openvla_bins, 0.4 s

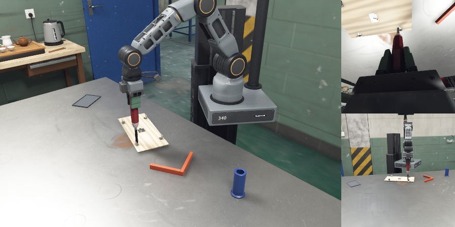R -144 -42 1183, 1 88 48, 45 42 -79, 28. Base. Camera 1477, -2 -88 -47

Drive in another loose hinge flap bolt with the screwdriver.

129 130 126 128 128 128 0 128 128 128
